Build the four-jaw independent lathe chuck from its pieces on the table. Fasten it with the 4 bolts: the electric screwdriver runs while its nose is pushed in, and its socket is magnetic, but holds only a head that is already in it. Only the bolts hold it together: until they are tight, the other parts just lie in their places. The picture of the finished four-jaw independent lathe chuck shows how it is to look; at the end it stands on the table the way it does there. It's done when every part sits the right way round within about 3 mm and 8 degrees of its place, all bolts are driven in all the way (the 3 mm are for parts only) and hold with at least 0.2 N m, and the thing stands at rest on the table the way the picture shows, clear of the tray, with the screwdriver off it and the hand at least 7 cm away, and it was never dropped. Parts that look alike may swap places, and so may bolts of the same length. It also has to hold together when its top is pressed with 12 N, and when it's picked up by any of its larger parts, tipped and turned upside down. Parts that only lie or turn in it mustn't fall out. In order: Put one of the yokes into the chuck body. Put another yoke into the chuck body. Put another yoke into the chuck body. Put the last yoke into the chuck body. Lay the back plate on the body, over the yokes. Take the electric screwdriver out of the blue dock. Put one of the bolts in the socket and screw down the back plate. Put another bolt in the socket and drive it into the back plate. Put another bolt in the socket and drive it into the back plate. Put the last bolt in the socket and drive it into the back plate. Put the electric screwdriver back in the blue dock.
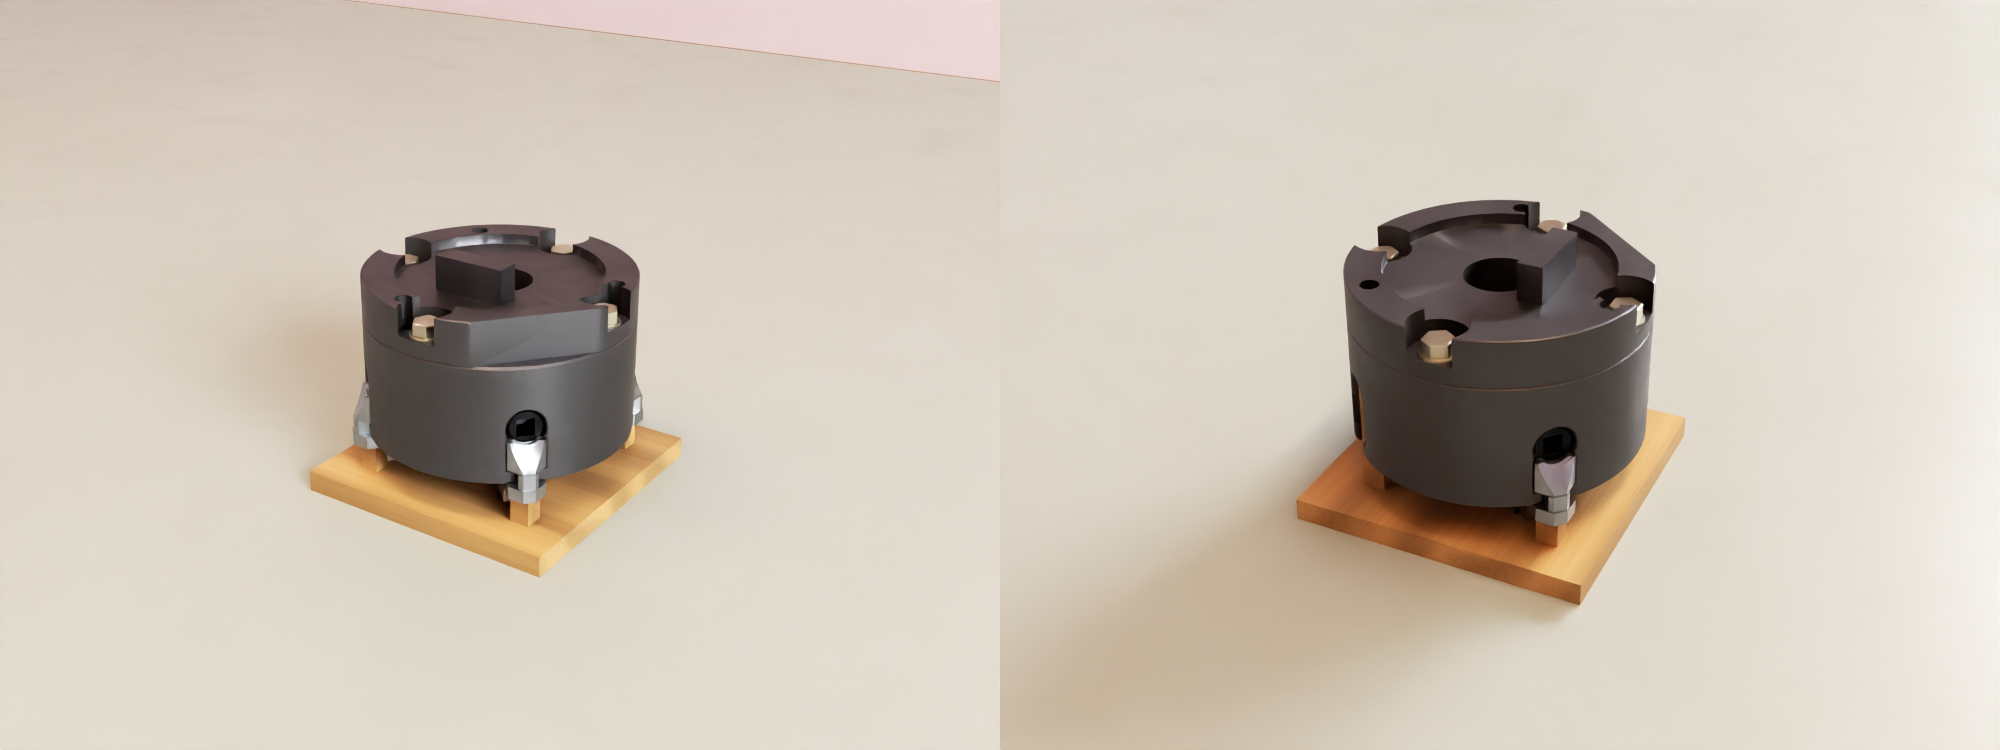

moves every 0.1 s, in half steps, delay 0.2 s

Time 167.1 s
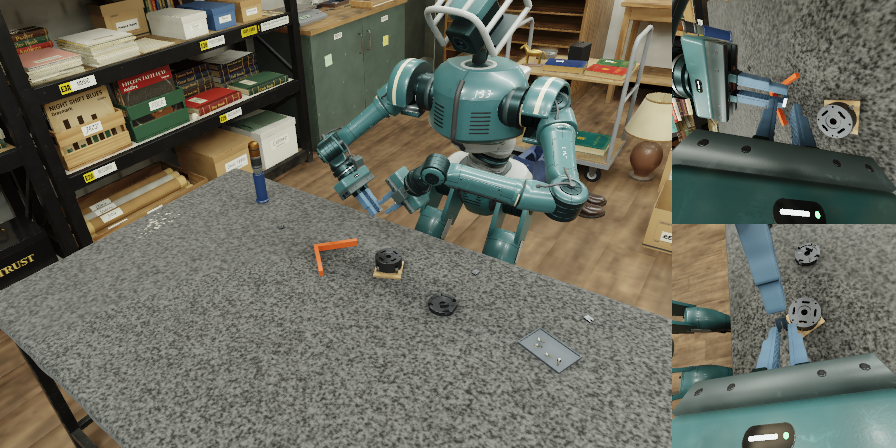C533 R519692554557569456438500421013e485681650 L522681552443571543553571453020e623658508

L489514507
L491510505
L496506504
L498504502
hold
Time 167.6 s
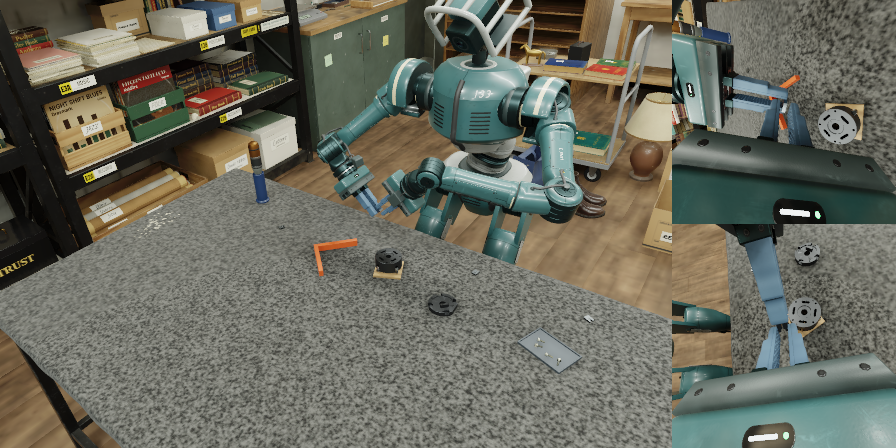C533 R519692554557569456438500421013e485681650 L520684554444571544553571453013e620660509

hold
L500500500500500500487
hold
hold
hold
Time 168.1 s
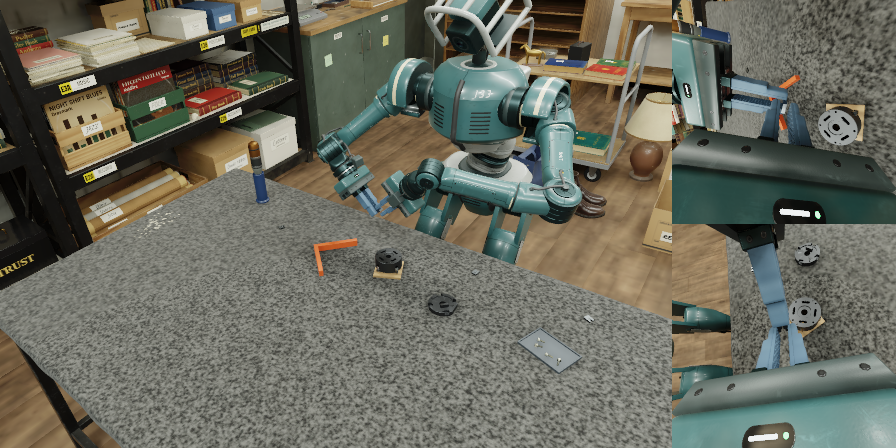C533 R519692554557569456438500421013e485681650 L520684554444571544553571453008e620660509

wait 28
R500500502500500500515
hold
R500500500500500500510
R498500500
R496494504e502502500
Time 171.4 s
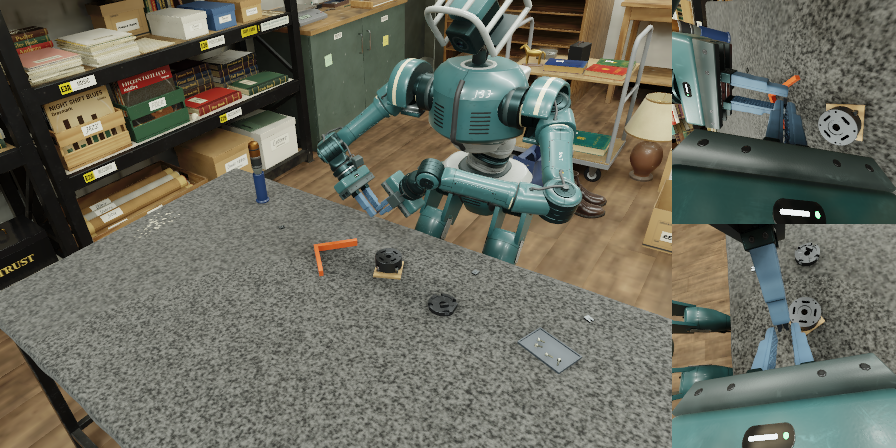C533 R519692554557569455438500422025e485681650 L520684554444571544553571453004e620660509

R487484511
R478476518502502500503 L502496498
R463472526510510499500 L511488493
R450476535523520496500 L520486480496502500500
R441486540535534496500 L531502459481506494500
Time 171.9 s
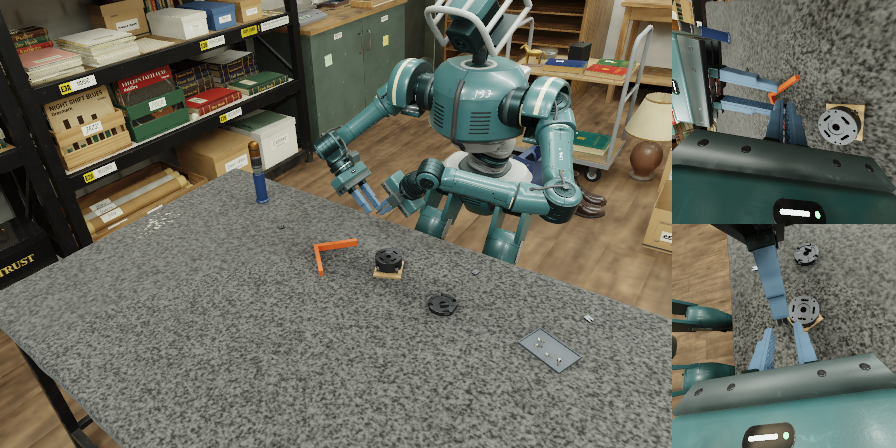C533 R516689556556570455437500422029e484680651 L520684554444571544553571453004e620660509

R437496544541542494500 L534526441463512490500
R431502545543546494500 L526552430449518485500
R429508545541548496500 L515572433446522480500
R425512544540552498500 L508582447452520481500
R425516542538552500500 L504576466463514484500
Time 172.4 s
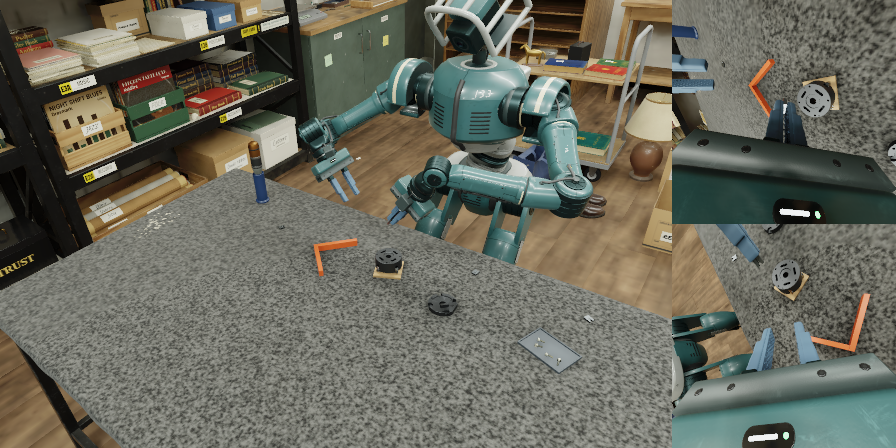C533 R501686566547579461419522446029e479671658 L526686544451581532553557437004e623654507

R427520543536552500500 L502556484481508492500
R429524545534554502500 L499532494494502497500
R429528543532554505500 L500514498
R429530541529556507500
R431534541527558507500e501496512 L500500500
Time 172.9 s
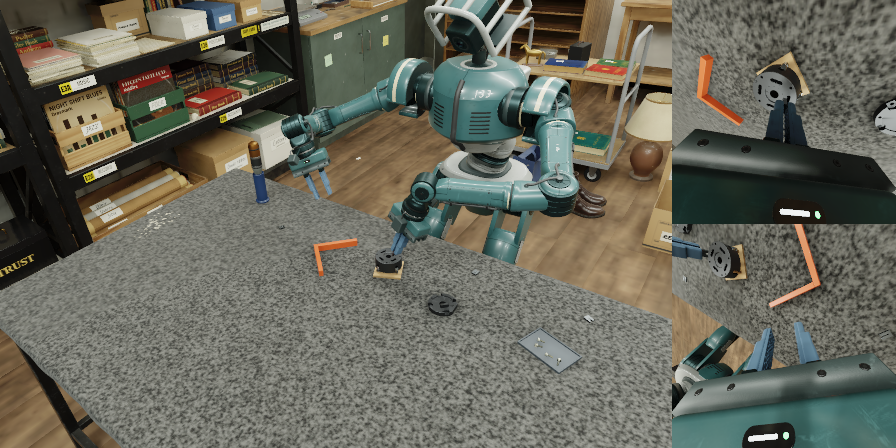C533 R477692580530592474406533508029e476664664 L527705535466593509548526416004e617655508

R435538541525556509500 L500500500500500500500
R433546539525556511500
R434552537523558512500
R436560535519558514500
R442564532517554514500
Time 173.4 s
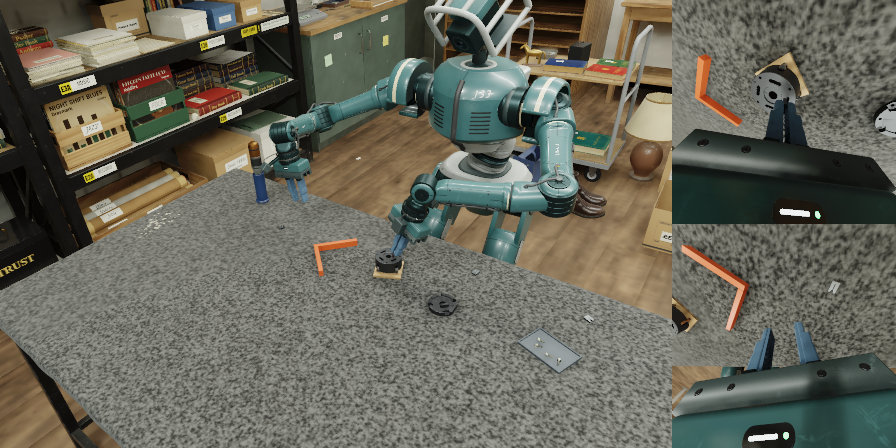C533 R457703592512598488424517563029e476662668 L528706535466594509548526416004e618655508

R455566525513542511500
R472564517507526509500
R487548509
R496530502500502502500
R500514500
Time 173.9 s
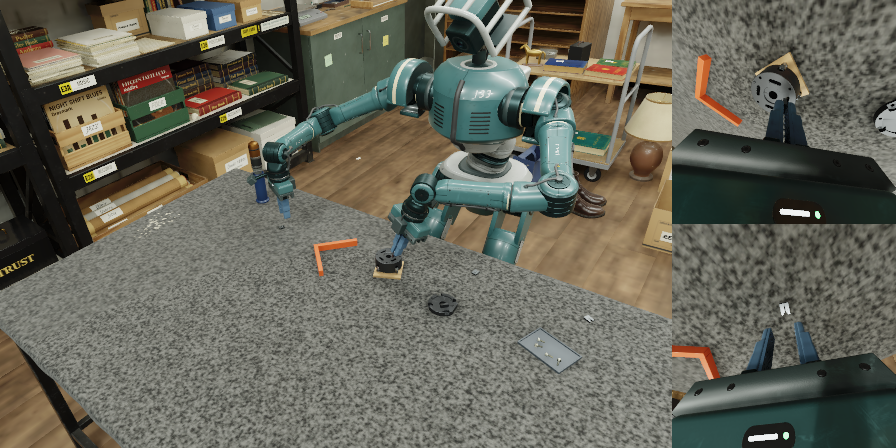C533 R443719601499600498456501590029e477665668 L527706534466594509548526416004e618655508

hold
hold
hold
hold
hold
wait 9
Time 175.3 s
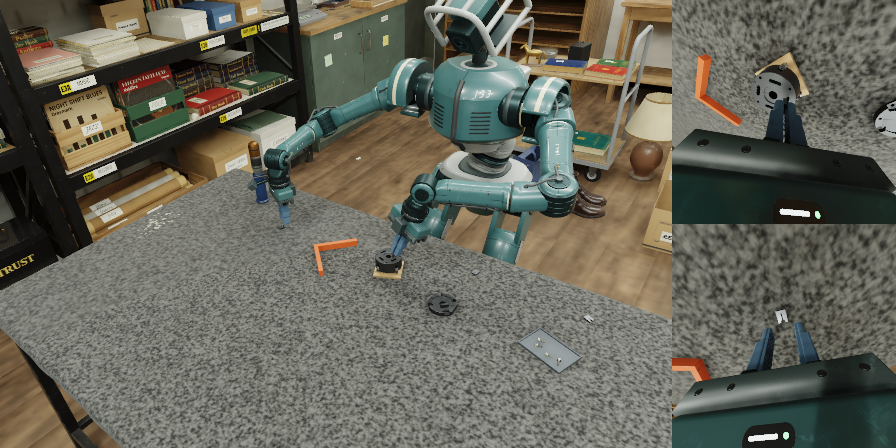C533 R442724601498600499459500591029e478667669 L527706535466594509548526416004e618655508

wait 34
R500500500500500500492 L498500500
R500506500 L496504498498500500500
R500512500 L496506496498500498500
R498518500 L498506496
R498522500500498500500 L500506498
R498522498 L500506498
R498516498
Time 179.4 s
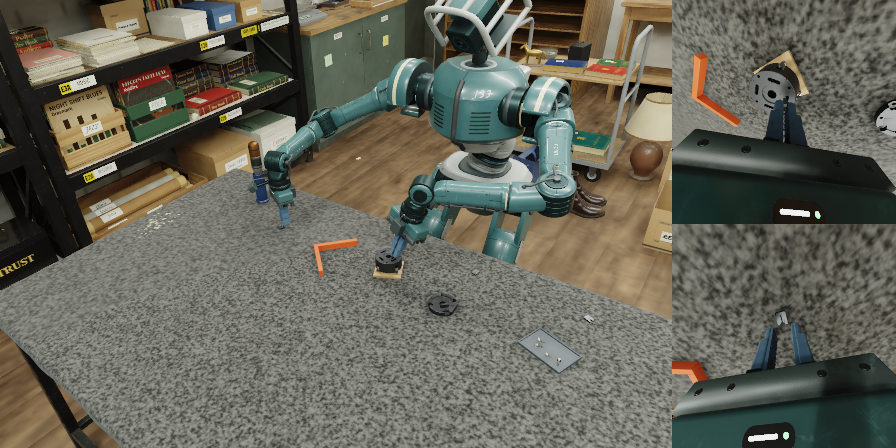C533 R442727601498600499459500591021e478667668 L527707534467594508549525416004e617655508

R498508500 L502502498
R500502500500500500479 L504502496498500500500
R500500500 L502502498492500495500
L500502500485500490500
L498502500479500488500
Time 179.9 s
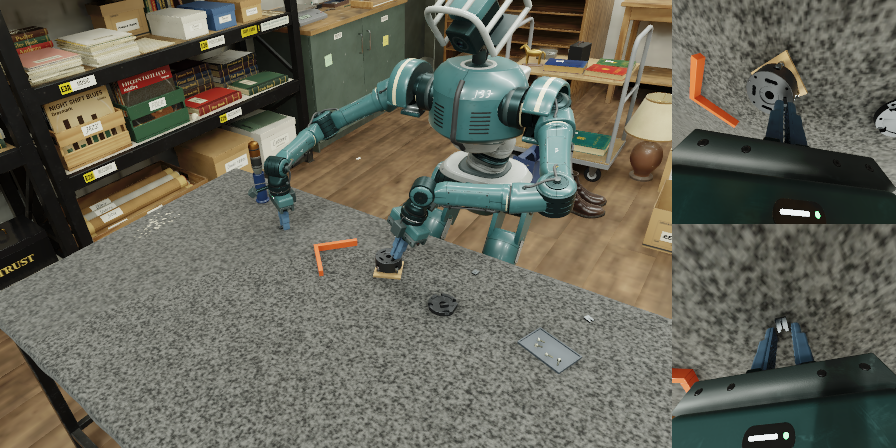C533 R441730601498600499458500591019e479669668 L527708533467594508548524416004e617655508

L498502500477500486500
L500502502482500484500
L500504502486500484500
L500504502496500483500
L500502500506500483500
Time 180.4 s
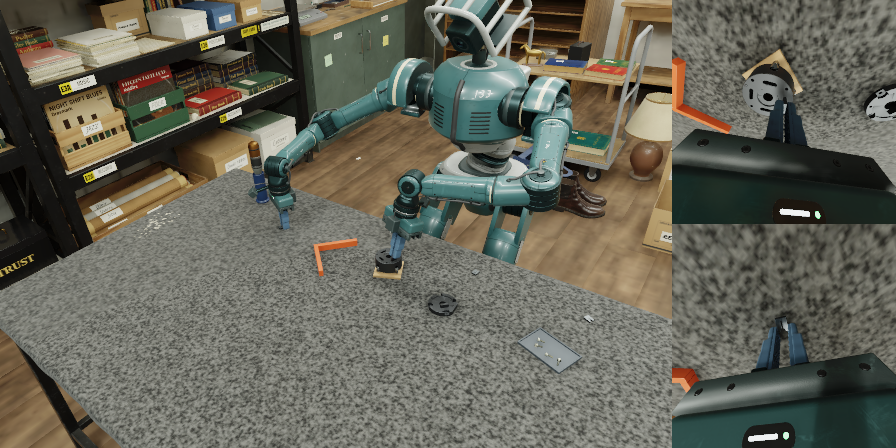C533 R441730601498600499458500591013e479669667 L526708535478597492550504413004e608652510

L500502498510500483500
L500504498510500483500
L500504498510500485500
L500504498507500489500
L500504500
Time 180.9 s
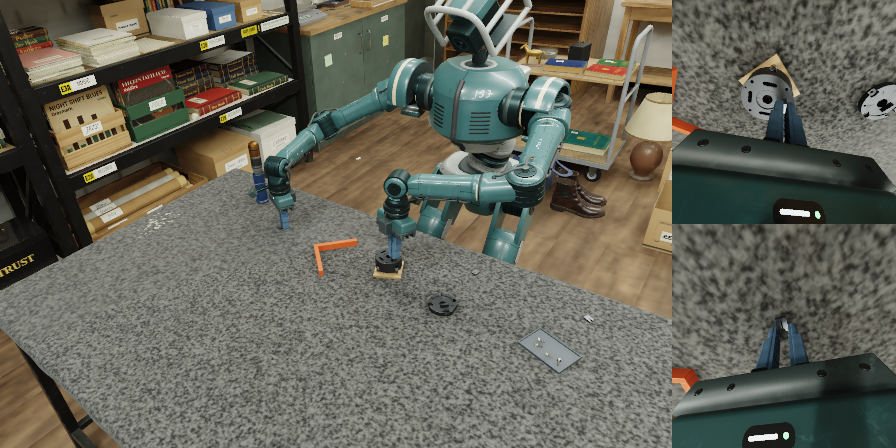C533 R441730601498600499458500591013e479669667 L525709534494600495550499413004e600650514

hold
hold
hold
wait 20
L500504500
L500508500
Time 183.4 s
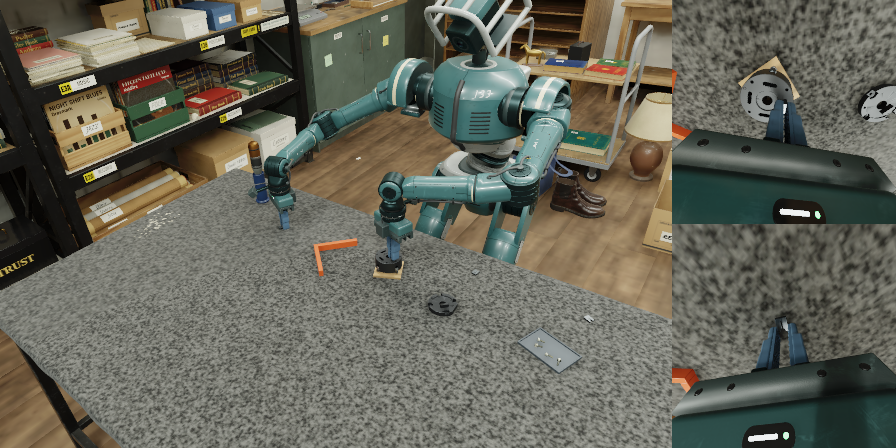C533 R441730601498600499458500591013e479669667 L525710534499600499550500413004e598651515

hold
L500502500500500500514
L500500500500500500507
hold
hold
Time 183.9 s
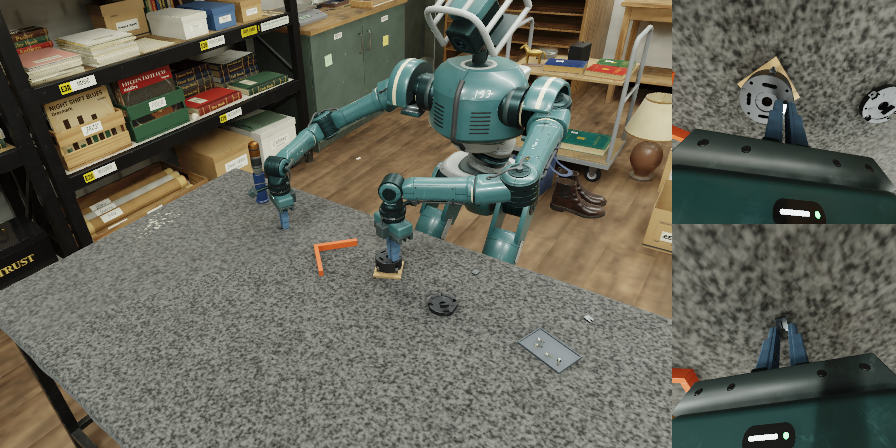C533 R441730601498600499458500591013e479669667 L525711534499600499550499413010e598651515

L498500500500500500489
hold
L500500500
hold
hold
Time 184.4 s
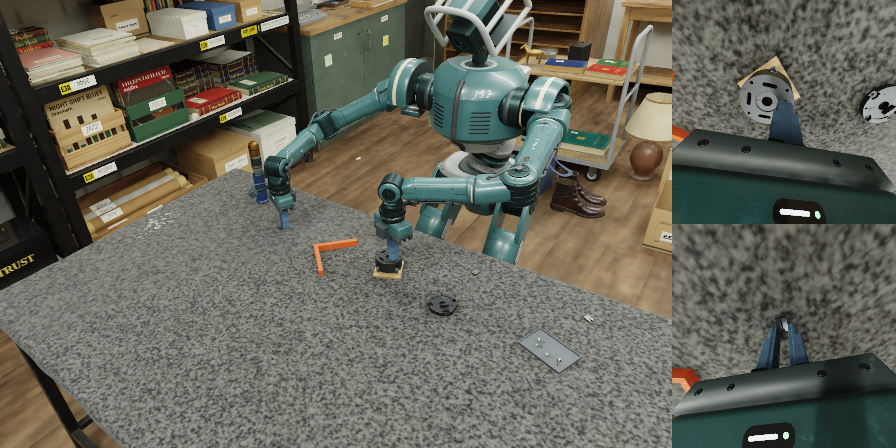C533 R441730601498600499458500591013e479669667 L525711534499600499550499413000e598651515

L500504500
L500506498502500500500
L500506498
L500506498
hold
hold
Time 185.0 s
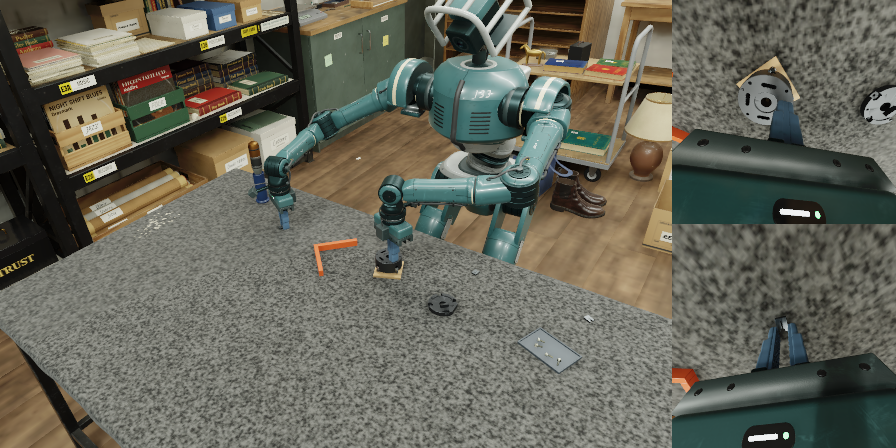C533 R441730601498600499458500591013e479669667 L525712534499600499550500413000e598652515

hold
hold
hold
L500504500500500500500
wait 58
R500494500
R500482500
R502466498500498500500
R506446497498492498500
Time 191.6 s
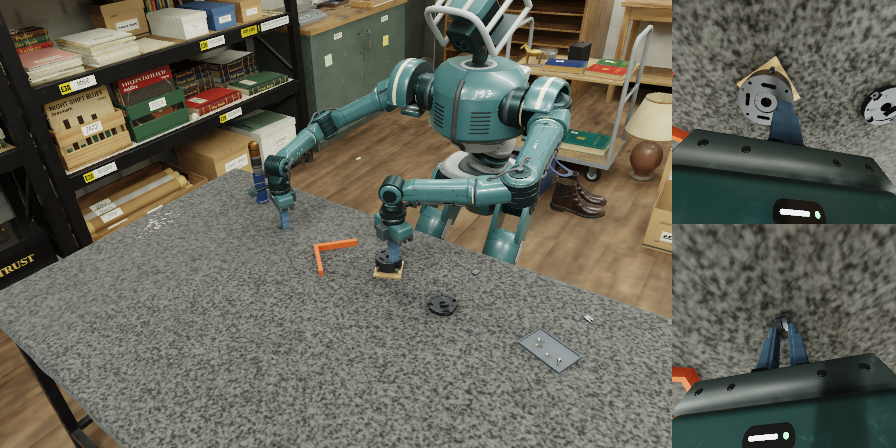C533 R442729601498600499458500591013e479668668 L525712534498600500550501413000e598652515

R517430490495480493500
R534422480489460489500
R552424469485448486500
R560432462481442486500
R565446459479442486500
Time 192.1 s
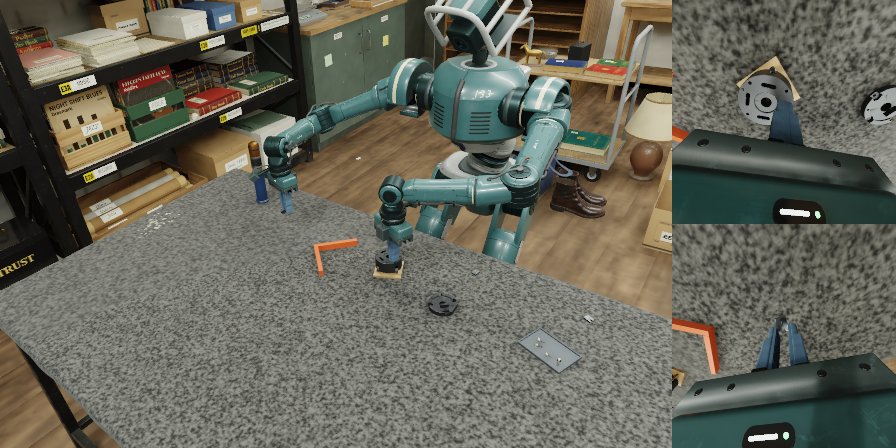C533 R446714598503600494443506582013e477663669 L525712534498600500550501413000e598652515

R567456457477442488500
R571462455475442489500
R574466452473444491500e502516480
R576468452468444495500 L500498500
R577470454468444497500 L500488500
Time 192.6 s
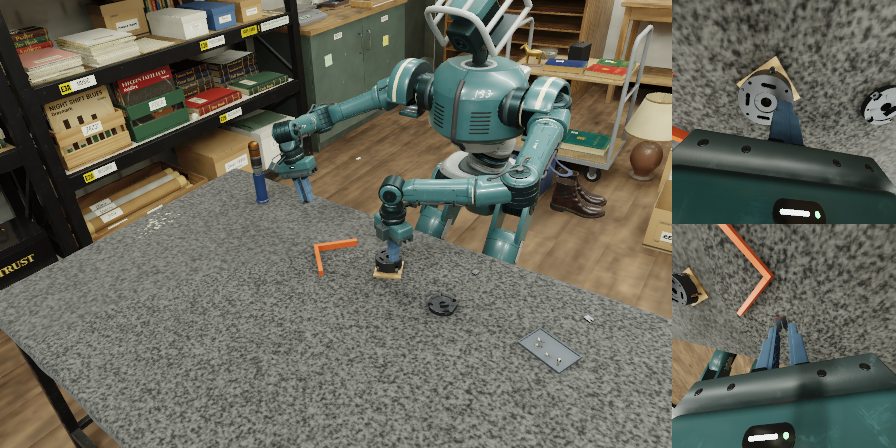C533 R465699586521596481411527536013e476663666 L525712534498600500550501413000e598652515

R575474456468446497500 L500472500502498502514
R576478452464446496500 L500454502504498504509
R578482450462448498500 L499438508509494511516
R578486452462450502500 L500422516518488520500
R578492452459452504500 L501420526527484529508
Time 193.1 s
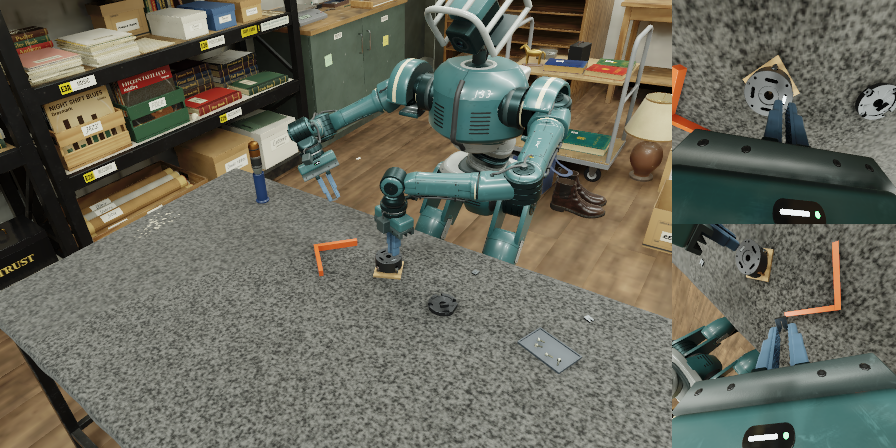C533 R490690571540585467410531471013e477668660 L525704534496600502551504414008e599649514

R577498454457454504500 L498426538535480534500
R573504455459458504500e523540474 L497436544538478536500
R563512458463464504500 L495448546542478537500
R548516467473474505500 L489462545543480535500
R528520479488488503500 L483478544541484531500
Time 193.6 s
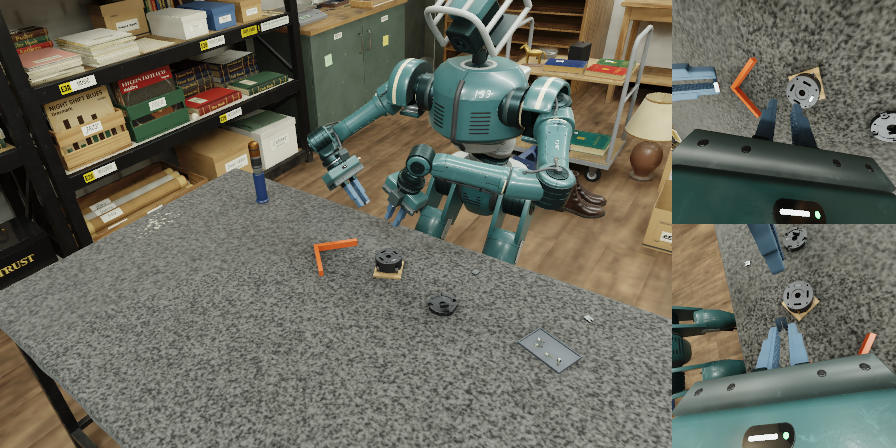C533 R512688558554572457432508427013e481677653 L526683543464589526558544431021e614649508

R513516491 L482494538532488523500
R504508496 L483506526517494512500
L488510515
hold
hold
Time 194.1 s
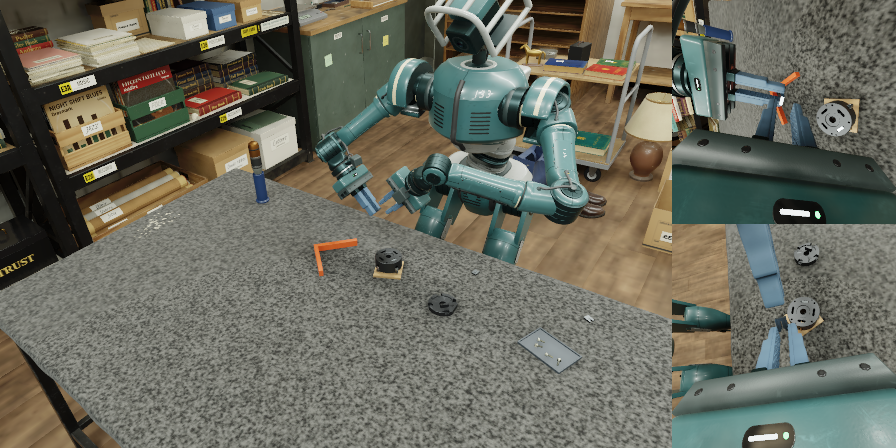C533 R518691554557569456438500421013e484681649 L522680551443570543553571453021e623660508

hold
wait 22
L498502502500500500495
L496504504
L491506505500500500497
L487510509
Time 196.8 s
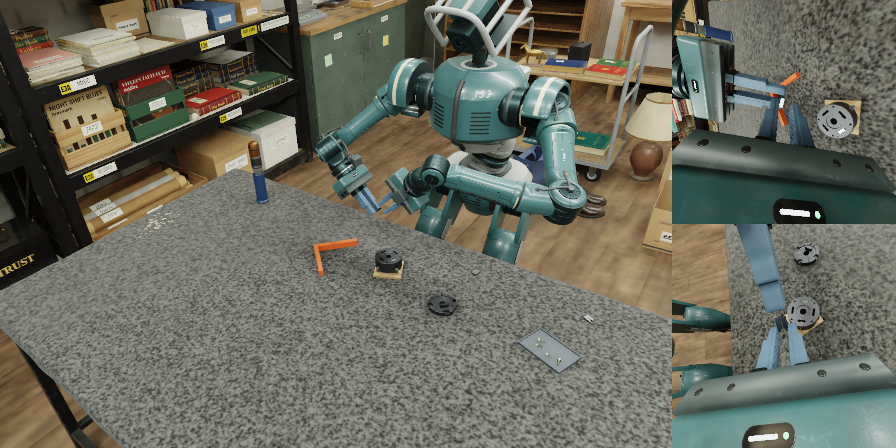C533 R518691554557570456438500421013e484681649 L522681552443570543553571454016e622661509

L489510509500500498500
L491508505
L494504503
hold
hold
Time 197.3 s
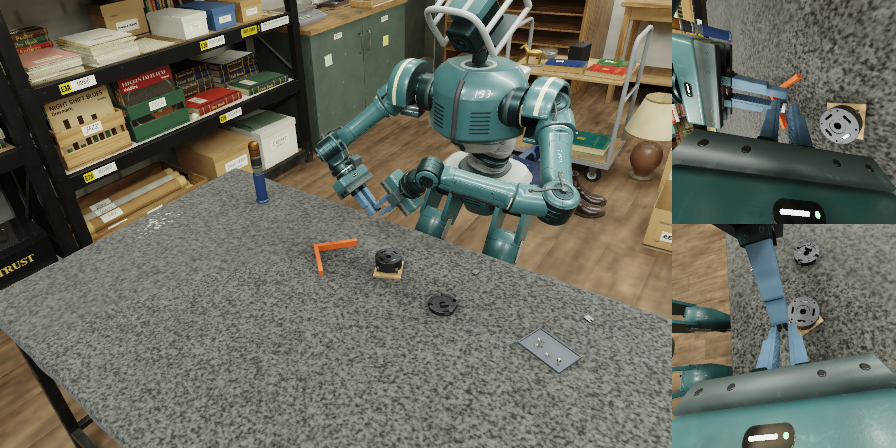C533 R518691554557570456438500421013e484681649 L519683553444571543553571454013e619661510

L502498500500500500487
hold
L500500500
hold
hold
hold
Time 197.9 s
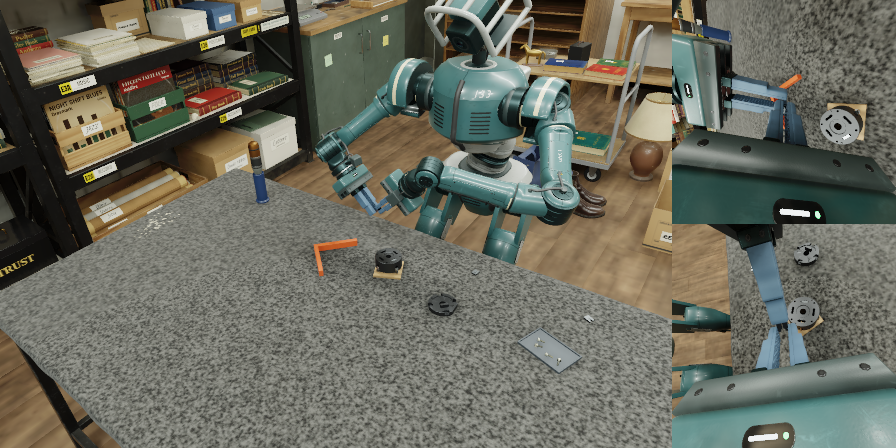C533 R518691554557570456438500421013e484681649 L519683554444571543553571454004e619661510

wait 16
R500500500498500500514
hold
R500500502500500500510
hold
R496496504
R487486509
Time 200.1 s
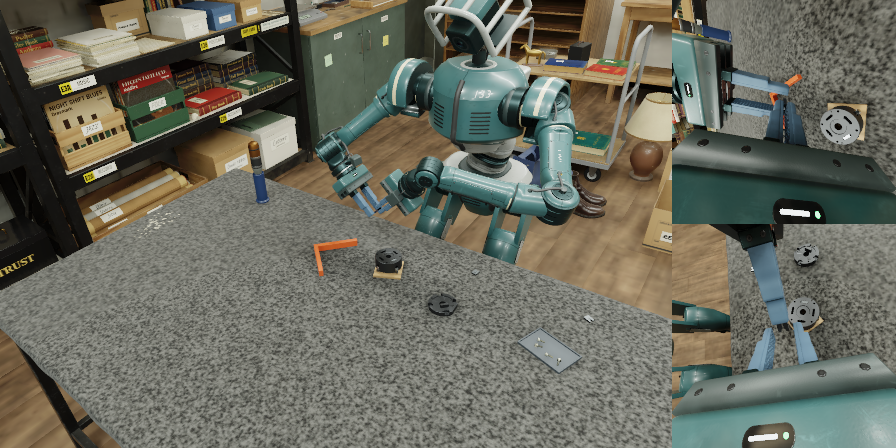C533 R518691554557569455438500421027e484681650 L519683554444571543553571454004e619662510

R478476516 L504494496
R469464523 L511486489
R465456528 L518488480501490492500
R460448532 L529502473506474479500
R458446534 L531516471509458469500
